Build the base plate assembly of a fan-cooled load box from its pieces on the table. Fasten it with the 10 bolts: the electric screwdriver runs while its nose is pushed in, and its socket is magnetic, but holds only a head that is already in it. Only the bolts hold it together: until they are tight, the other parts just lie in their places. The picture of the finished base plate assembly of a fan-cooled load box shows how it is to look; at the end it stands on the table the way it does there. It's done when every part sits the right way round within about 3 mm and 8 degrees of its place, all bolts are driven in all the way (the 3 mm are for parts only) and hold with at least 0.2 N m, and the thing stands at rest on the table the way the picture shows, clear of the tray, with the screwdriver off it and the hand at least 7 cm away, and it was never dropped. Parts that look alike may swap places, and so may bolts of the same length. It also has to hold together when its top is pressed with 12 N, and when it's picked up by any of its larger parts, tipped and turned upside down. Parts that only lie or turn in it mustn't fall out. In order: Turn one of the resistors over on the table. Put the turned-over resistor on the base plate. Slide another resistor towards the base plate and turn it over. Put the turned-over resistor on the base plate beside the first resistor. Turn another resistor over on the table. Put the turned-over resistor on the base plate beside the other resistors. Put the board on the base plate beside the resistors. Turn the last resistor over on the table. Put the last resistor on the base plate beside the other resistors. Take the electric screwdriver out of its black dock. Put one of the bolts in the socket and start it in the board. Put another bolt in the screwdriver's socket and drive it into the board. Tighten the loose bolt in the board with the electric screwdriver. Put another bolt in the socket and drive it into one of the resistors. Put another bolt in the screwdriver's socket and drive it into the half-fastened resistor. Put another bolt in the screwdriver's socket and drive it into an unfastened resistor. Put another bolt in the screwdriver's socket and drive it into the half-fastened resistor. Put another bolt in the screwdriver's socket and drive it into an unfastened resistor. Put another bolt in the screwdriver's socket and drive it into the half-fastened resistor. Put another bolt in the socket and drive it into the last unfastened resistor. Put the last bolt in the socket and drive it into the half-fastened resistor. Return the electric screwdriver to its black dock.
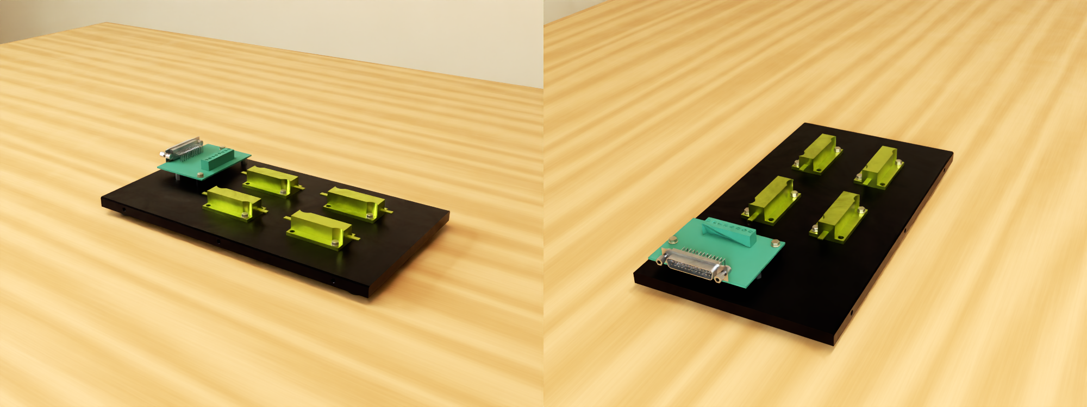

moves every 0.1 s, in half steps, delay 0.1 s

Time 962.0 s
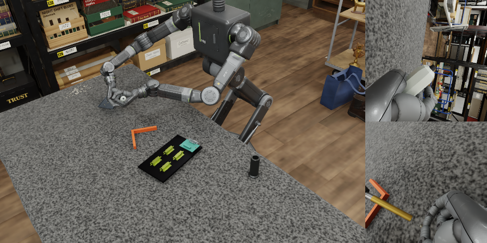C538 R405773649578548460438551440000t519540606i520551608m507545563r490543556l478542551e432726743 L402734612410457499528441576000t535435602i520460565m505462565r490465561l478467558e525746616

R502496500496512515500
R504494497495516521500
R506492497492520526500
R508492497491524530500
R508492497491526532500 Lr500492494
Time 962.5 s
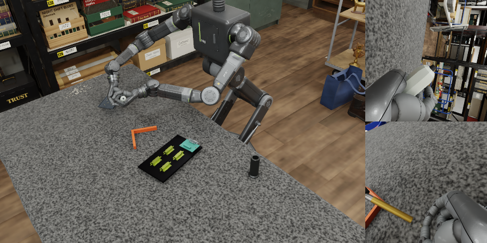C538 R404773648566556450426539446000t519540606i520551608m507545563r490543556l478542551e433727751 L402734613410457499528441576000t535435602i520460565m505462565r490465561l478467558e525746616

R507492495491526532500
R507492493491524528500
R507494493490522526500i502488492
R505494493493516521500 Lr499492494
R505492495494512515500 Ll501493491
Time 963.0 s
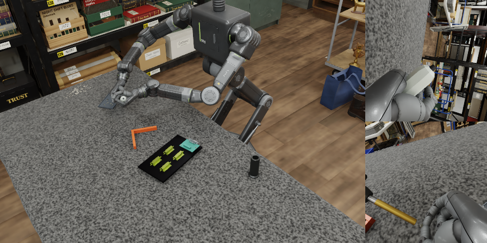C538 R404772646538565434409514461000t518540606i520551608m507545563r490543556l478542551e437727760 L402734612410457499528441576000t535435602i520460565m505462565r491465561l478467558e525746616

hold
hold
Lm500491495l500493491
Lr498492495
R502498500
Ll501493491
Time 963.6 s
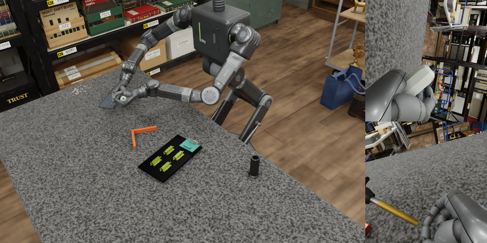C538 R404772645530565431406507466000t518540606i519551608m507545563r490543556l478542551e439730761 L401734612410457499528441576000t535435602i520460565m506462565r491465561l478467558e525746616

hold
hold
Ll500493491
hold
Ll499491490
Lr499492494
hold
hold
Li501492493
Lm500492495
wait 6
Lm499492495
hold
Lm499491494
Lr500492494
Lm500492495
hold
Li500493492
hold
hold
Lr499492495
hold
Lr498492495
Li501493492
Ll500491490
Lr499492494
hold
hold
hold
hold
hold
Ll500491491
hold
hold
